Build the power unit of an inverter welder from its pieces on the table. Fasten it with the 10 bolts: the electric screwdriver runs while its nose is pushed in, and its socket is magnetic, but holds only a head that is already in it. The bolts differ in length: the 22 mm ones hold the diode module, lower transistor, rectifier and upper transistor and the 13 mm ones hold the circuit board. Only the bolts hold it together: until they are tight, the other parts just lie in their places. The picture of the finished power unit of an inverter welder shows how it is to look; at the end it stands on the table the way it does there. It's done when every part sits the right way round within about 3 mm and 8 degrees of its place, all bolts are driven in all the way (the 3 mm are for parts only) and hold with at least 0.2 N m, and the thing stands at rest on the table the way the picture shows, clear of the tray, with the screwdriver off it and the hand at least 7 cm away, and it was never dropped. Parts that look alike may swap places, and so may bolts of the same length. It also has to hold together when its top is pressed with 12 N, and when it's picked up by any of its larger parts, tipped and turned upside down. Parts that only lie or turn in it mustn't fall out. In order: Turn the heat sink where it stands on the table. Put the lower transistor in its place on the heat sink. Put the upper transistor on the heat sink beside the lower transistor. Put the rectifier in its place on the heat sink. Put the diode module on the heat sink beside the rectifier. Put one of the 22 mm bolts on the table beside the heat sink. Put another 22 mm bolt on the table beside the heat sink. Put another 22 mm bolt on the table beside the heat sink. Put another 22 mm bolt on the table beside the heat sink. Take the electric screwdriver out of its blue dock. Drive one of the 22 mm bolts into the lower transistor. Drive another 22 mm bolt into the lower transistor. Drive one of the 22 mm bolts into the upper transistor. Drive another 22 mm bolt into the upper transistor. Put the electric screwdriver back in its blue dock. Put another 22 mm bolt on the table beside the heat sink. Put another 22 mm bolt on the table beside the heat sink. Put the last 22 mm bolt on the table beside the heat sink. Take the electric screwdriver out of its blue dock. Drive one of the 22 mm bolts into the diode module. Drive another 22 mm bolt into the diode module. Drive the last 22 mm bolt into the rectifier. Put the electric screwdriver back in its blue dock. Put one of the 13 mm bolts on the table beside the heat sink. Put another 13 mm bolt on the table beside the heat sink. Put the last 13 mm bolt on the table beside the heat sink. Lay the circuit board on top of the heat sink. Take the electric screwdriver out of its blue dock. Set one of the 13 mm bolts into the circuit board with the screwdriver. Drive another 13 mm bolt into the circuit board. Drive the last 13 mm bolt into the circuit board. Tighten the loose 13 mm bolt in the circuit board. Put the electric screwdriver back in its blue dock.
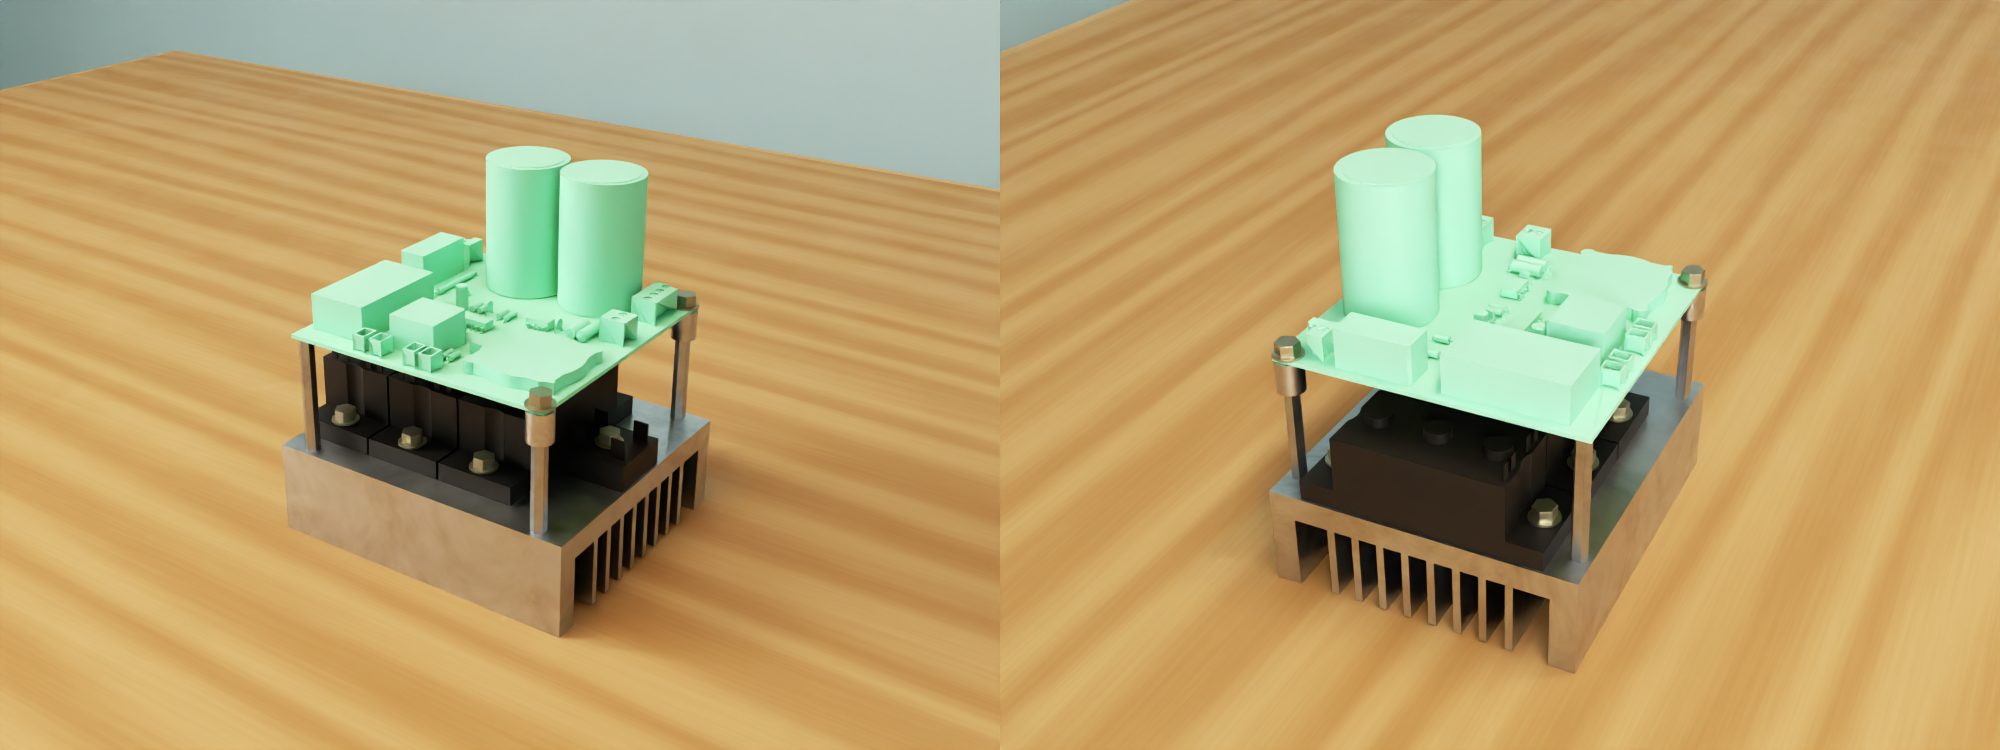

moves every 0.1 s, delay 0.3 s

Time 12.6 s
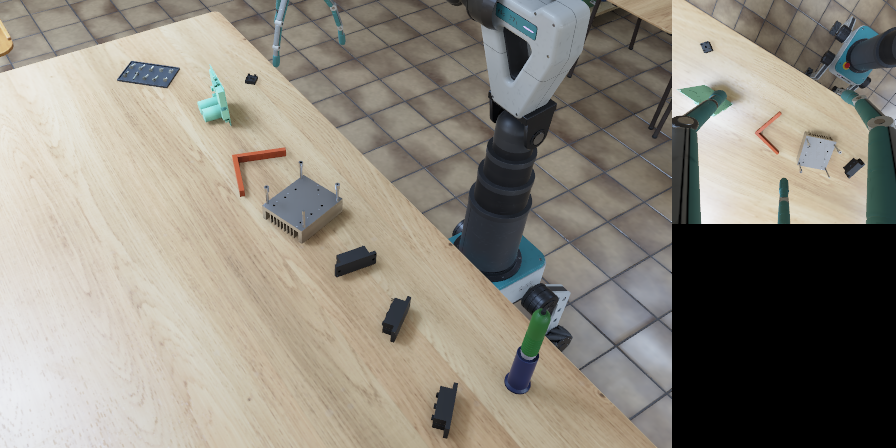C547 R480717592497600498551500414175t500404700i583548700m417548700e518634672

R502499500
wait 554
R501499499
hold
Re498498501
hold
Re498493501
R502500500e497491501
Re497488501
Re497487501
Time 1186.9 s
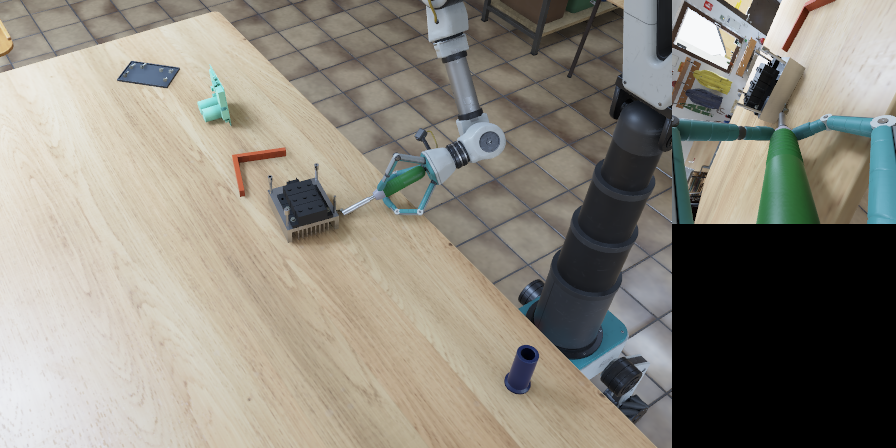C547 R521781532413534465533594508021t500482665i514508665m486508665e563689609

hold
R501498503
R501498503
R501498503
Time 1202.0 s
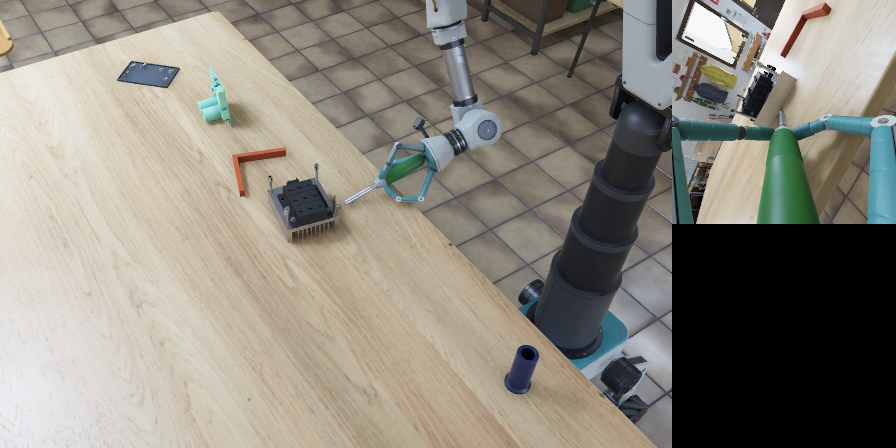C547 R521781541414532459531595509021t500482665i514508665m486508665e563685614

hold
hold
hold
hold
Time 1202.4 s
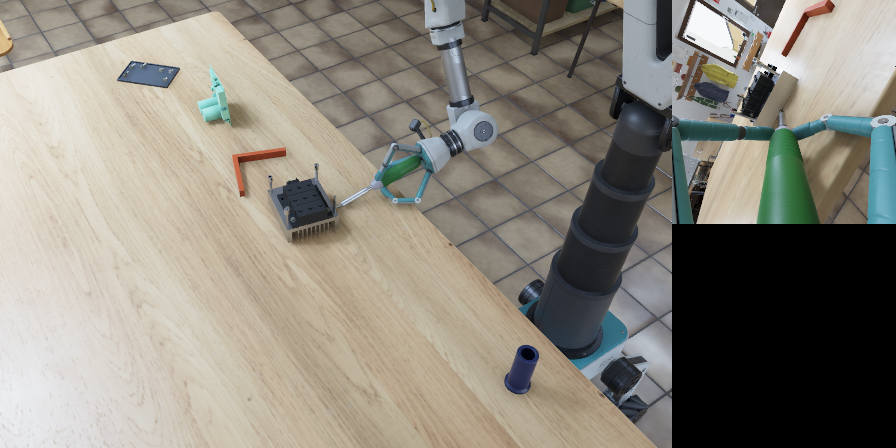C547 R520782540415531459531595509021t500482665i514508665m486508665e562685614

hold
hold
hold
hold
hold
hold
hold
hold
hold
hold
hold
hold
Rm519486484
hold
hold
Rt500518489
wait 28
Rm520487484
hold
Rt500519488
hold
hold
Rt500518489
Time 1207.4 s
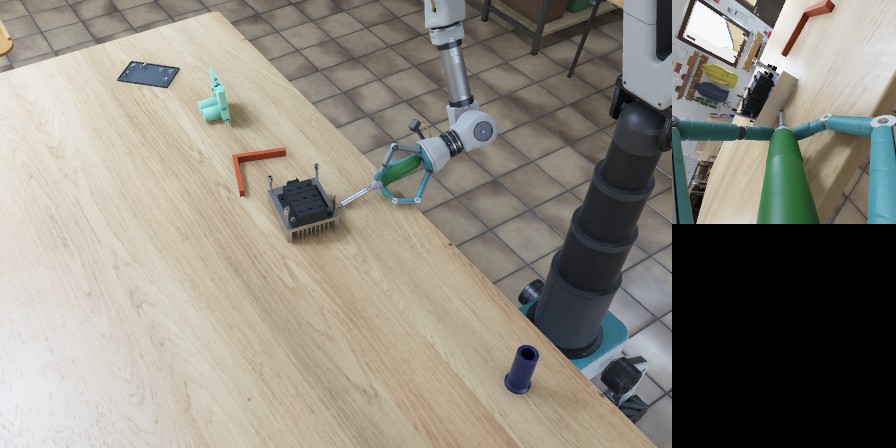C547 R520782540415531459531595509021t500482665i514508665m486508665e562685614

hold
hold
Rt500519488
hold
hold
Rt500518489
hold
hold
Rt500519488
hold
hold
Rt500518489
hold
hold
Rt500519488
hold
hold
Rt500518489
hold
hold
Rt500519488
hold
Rm520486484
Rt500518489
hold
hold
Rt500519488
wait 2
R500498499t500518489
hold
R498498498
R498498498t500519488
R498499498
R499499498
R499500498t500518489
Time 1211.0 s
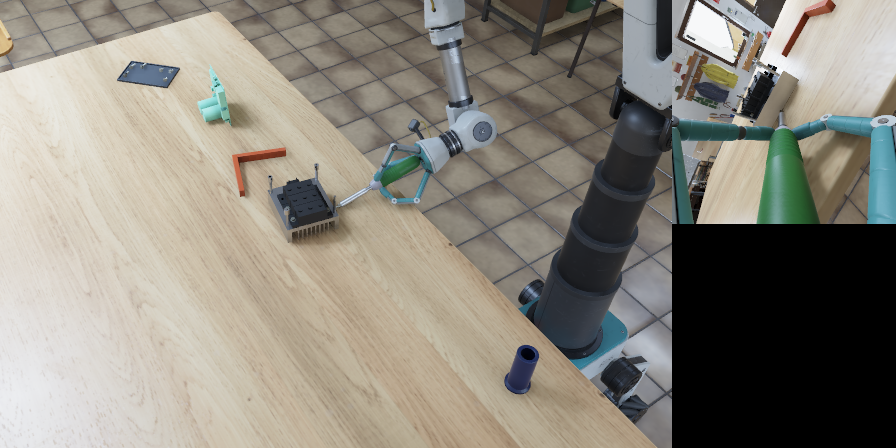C547 R519782540415531459531595509021t500482665i514508665m486508665e562685614

hold
hold
hold
hold
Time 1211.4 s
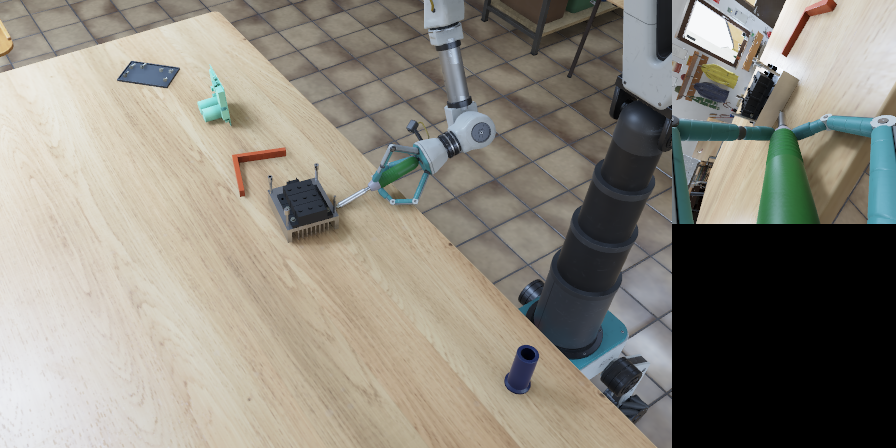C547 R518782540415531459531595509021t500482665i514508665m486508665e562685613

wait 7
R499499498
R498500498
hold
R497501497
hold
R497500497
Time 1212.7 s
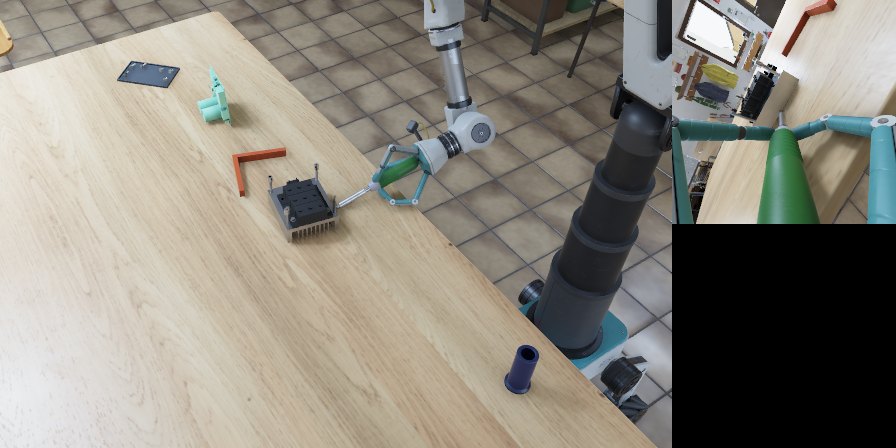C547 R518782540415531459530595509021t500482665i514508665m486508665e562685613

hold
hold
R498499498
hold
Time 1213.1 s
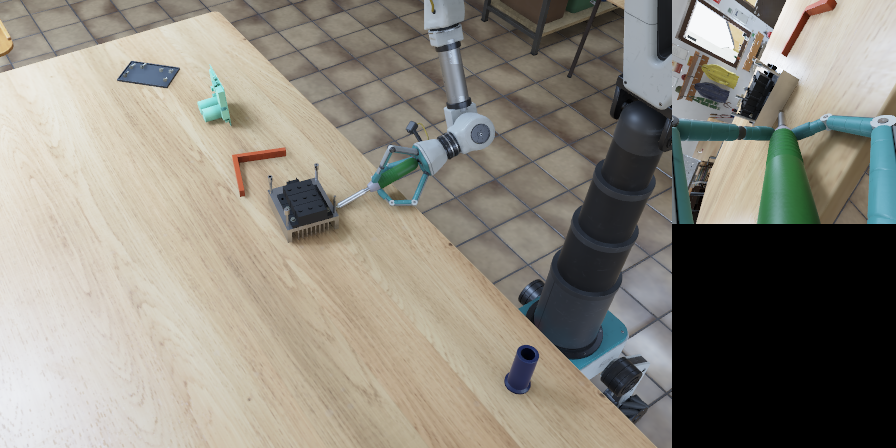C547 R518782539414531459530595508021t500482665i514507665m486508665e562685613

R498498498
hold
hold
hold
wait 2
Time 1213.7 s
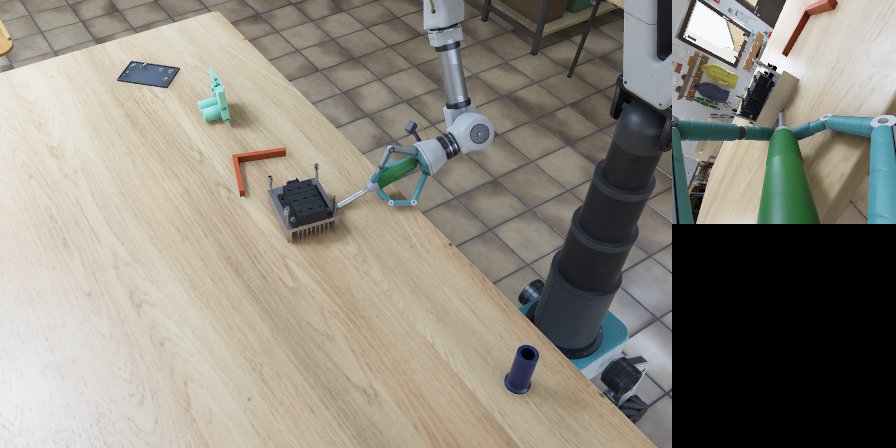C547 R517782539415531458530595509021t500482665i514508665m486508665e562685613

hold
hold
hold
hold
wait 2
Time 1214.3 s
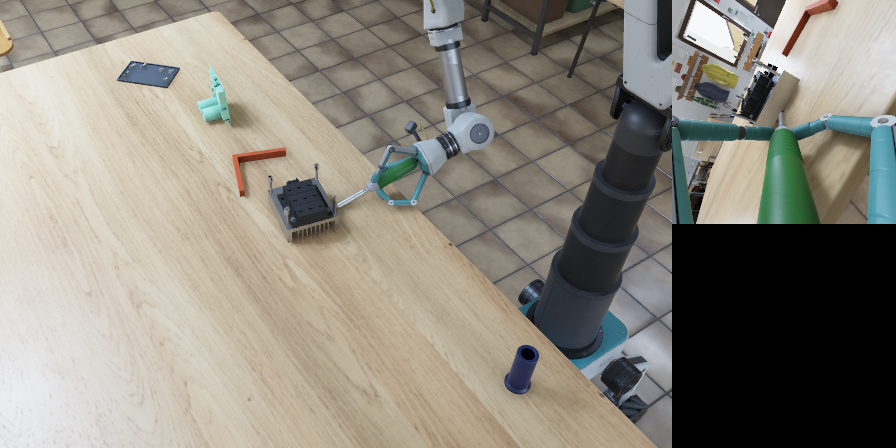C547 R517782539415531458530595509021t500482665i514507665m486508665e562685613

R498498499
R499497499
R499496499
R502495500
R505494501
R509493504
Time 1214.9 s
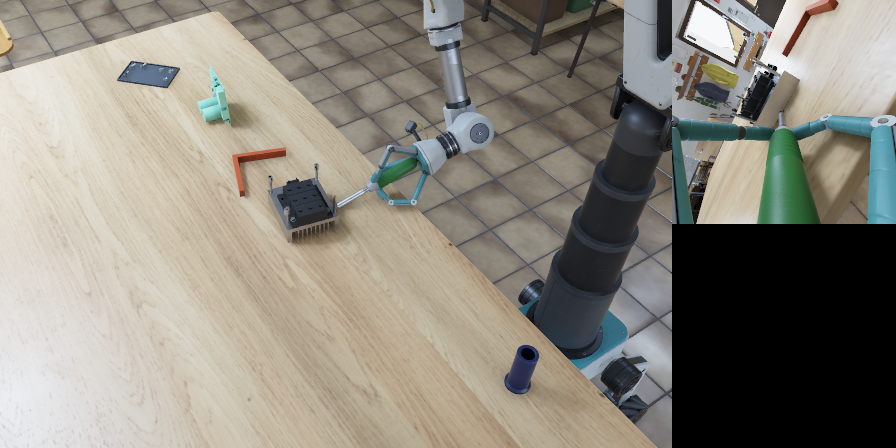C547 R517782539415531458530595509021t500482665i514507665m486508665e562685613

R514492506
R520491506501502498500
R523491504502504497500
R523492502502505497500
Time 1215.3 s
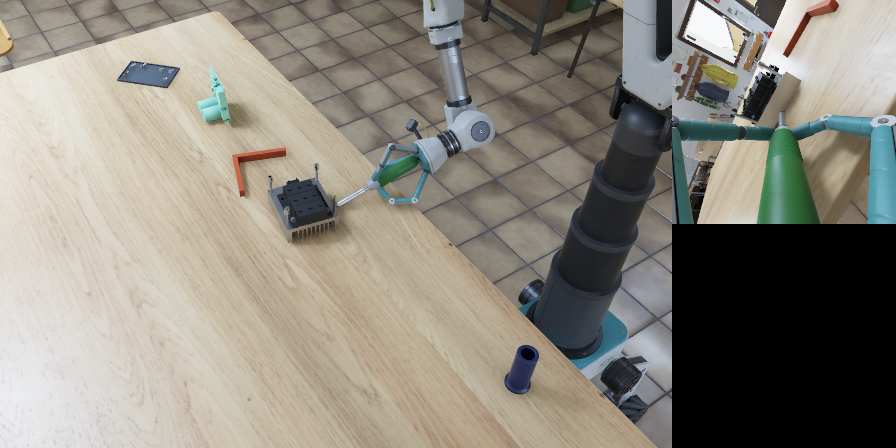C547 R518781540415531459531595509021t500482665i514508665m486508665e562684614

R520493501502505497500t500519488
R514496501
Rt500518488
R503498500t500518489
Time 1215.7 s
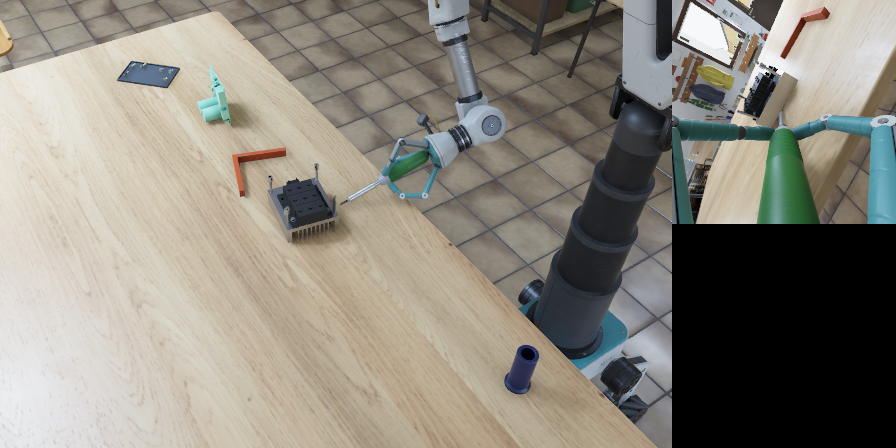C547 R525778542414534462533594509021t500482665i514508665m486508665e563683616

hold
hold
Rt500519488
hold
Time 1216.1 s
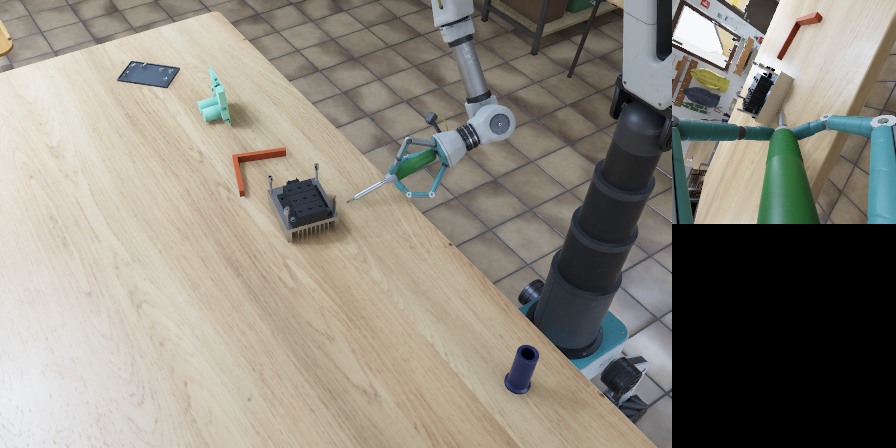C547 R528778542414536465535593509021t500482665i514508665m486508665e564684616

Rt500518488
Rt500518489
hold
Rt500519488
hold
Rt500518488
Rt500518489
hold
Rt500519488
hold
Rt500518488
Rt500518489
hold
Rt500519488
hold
Rt500518488
Rt500518489
hold
Rt500519488
hold
Rt500518488
Rt500518489
hold
Rt500519488
hold
Rt500518488
Rt500518489
Rm519486485
Rt500519488
hold
Rt500518488
Rt500518489
hold
Rt500519488
hold
Rt500518488
Rt500518489
hold
Rt500519488
hold
Rt500518488
Rt500518489
hold
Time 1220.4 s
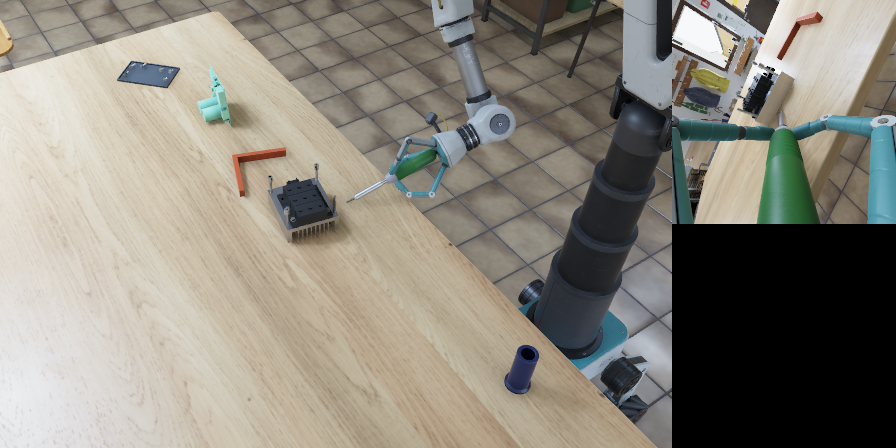C547 R528778542414536465535593509021t500482665i514508665m486508665e564684616

Rt500519488
hold
Rt500518488
Rt500518489
hold
Rt500519488
hold
Rt500518488
Rt500518489
hold
Rt500519488
hold
Rt500518488
Rt500518489
hold
Rt500519488
hold
Rt500518488
Rt500518489
hold
Rt500519488
hold
Rt500518488
Rt500518489
hold
Rt500519488
hold
Rt500518488
Rt500518489
hold
Rt500519488
hold
Rt500518488
Rt500518489
hold
Rt500519488
hold
Rt500518488
Rt500518489
hold
Rt500519488
hold
Rt500518488
Rt500518489
hold
Rt500519488
hold
Rt500518488
Rt500518489
hold
Rt500519488
hold
Rt500518488
Rt500518489
hold
Rt500519488
hold
Rt500518488
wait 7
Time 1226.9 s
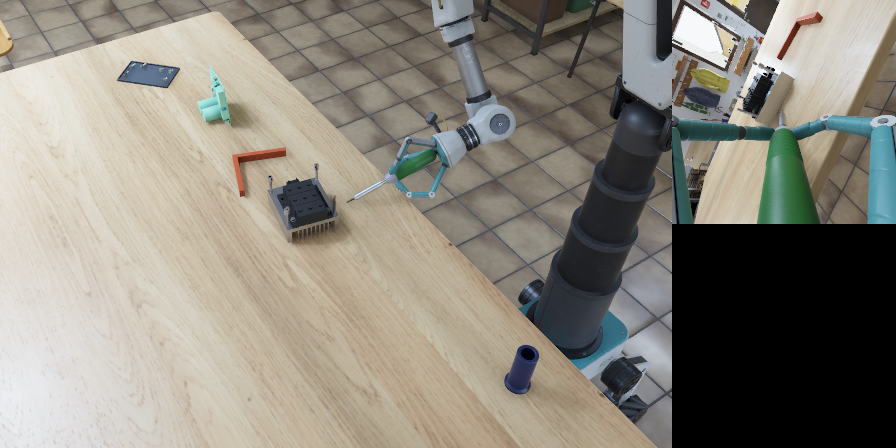C547 R528778542414536465535593509021t500482665i514508665m486508665e564684616

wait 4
R501497500500500499500
R501492499500500497500
R499485498501501494500
R495476497501502488500
R491467495502503482500
R486457493502505476500t500519488
R482450490502507471500
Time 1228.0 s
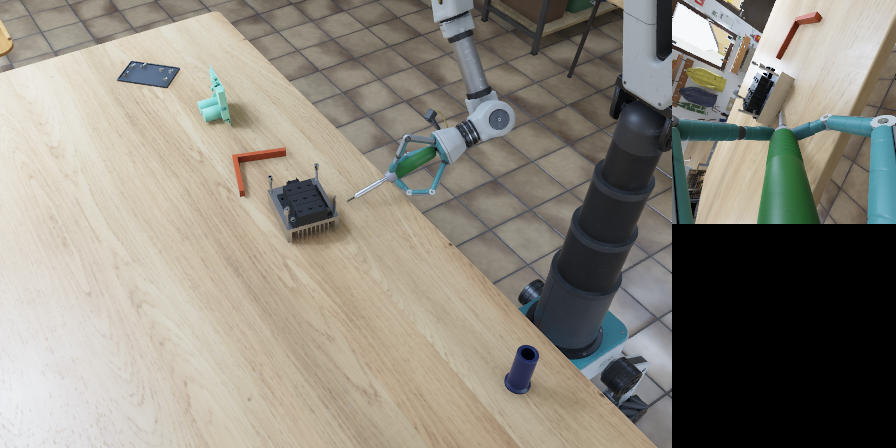C547 R527776542415540465539592509021t500482665i514508665m486508665e564682617

R480447489502508468500
R479448487502509468500
R479452487502509469500
R479456487503510471500
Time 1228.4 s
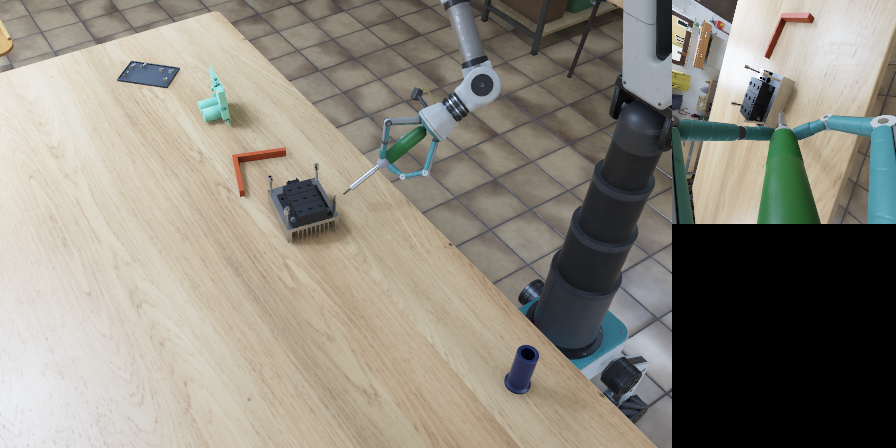C547 R522765541427563472563577507020t500482665i514508665m486508665e561665625

R477461487504510473500
R474467486505510473500m519487486
R469472484506511473500
R462478480507511472500e465507464
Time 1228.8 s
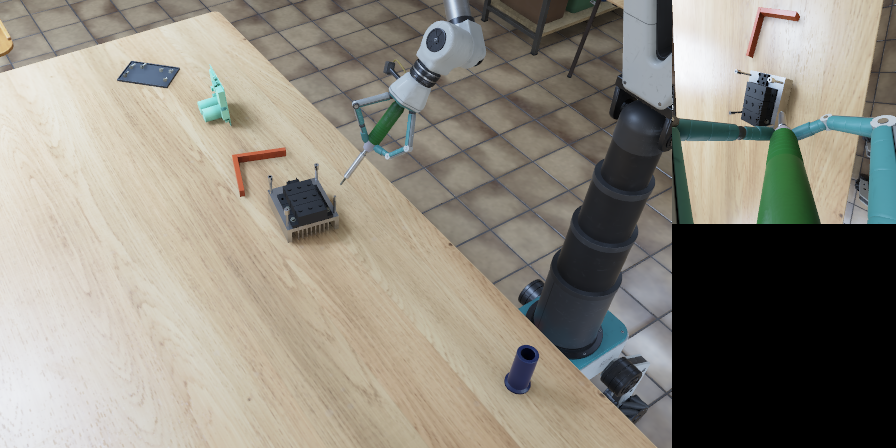C547 R516752538451585481586550500020t500482665i514508665m486507665e561648629

R458482476507511473500
R458486475507510475500
R464490478506509479500t500518488
R475493483505506485500
